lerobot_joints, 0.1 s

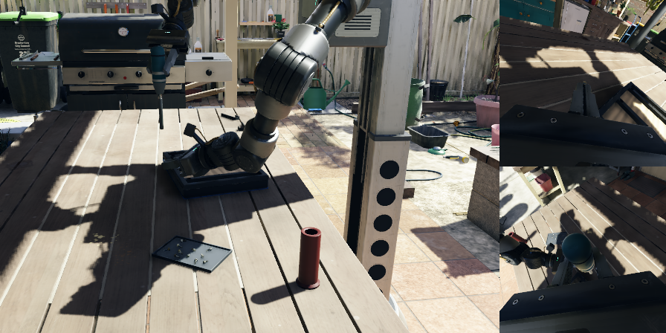R joints 92 8 -106 94 -26 -13 -77, 561 144 349, 28 71 -65, 93 -37 0, 36. L joints 50 43 -122 89 45 -13 -106, 543 212 106, 77 -54 -34, -52 -84 15, 2. Torso joints 868. Base. Camera 453 1438 543, -10 -93 -34, -99 10 2
{"right_j1.pos": 92.3, "right_j2.pos": 7.7, "right_j3.pos": -106.1, "right_j4.pos": 93.8, "right_j5.pos": -25.9, "right_j6.pos": -12.5, "right_j7.pos": -77.4, "right_grip.pos": 33, "left_j1.pos": 50.3, "left_j2.pos": 43.1, "left_j3.pos": -121.6, "left_j4.pos": 89.5, "left_j5.pos": 45.3, "left_j6.pos": -12.5, "left_j7.pos": -105.7, "left_grip.pos": 2, "t1.pos": 867.7, "forward.pos": 0.0, "left.pos": 0.0, "turn_left.pos": 0.0}

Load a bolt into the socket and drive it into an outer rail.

{"right_j1.pos": 91.1, "right_j2.pos": 3.7, "right_j3.pos": -106.2, "right_j4.pos": 91.1, "right_j5.pos": -25.8, "right_j6.pos": -16.5, "right_j7.pos": -75.1, "right_grip.pos": 0, "left_j1.pos": 49.0, "left_j2.pos": 38.6, "left_j3.pos": -122.5, "left_j4.pos": 86.0, "left_j5.pos": 53.1, "left_j6.pos": -11.3, "left_j7.pos": -114.7, "left_grip.pos": 4, "t1.pos": 859.4, "forward.pos": 0.0, "left.pos": 0.0, "turn_left.pos": 0.0}
